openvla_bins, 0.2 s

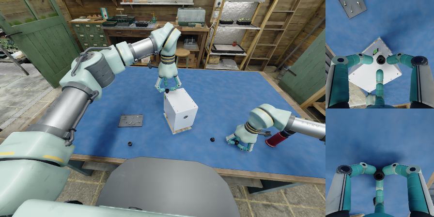R 391 189 607, 0 68 74, -58 60 -55, 17, tips 0 -18 132, 13 8 132, -14 8 132. L 22 -102 594, 1 67 75, -16 -74 66, 34, tips 0 25 132, 22 -12 133, -21 -12 133. Base. Head 5 47. Camera 576, 0 -68 -73

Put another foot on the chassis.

128 128 128 128 128 128 3 128 128 128 128 128 128 128 128 128 108 124 103 127 132 133 61 128 128 128 128 128 128 128 128 128 128 128 128 128 128
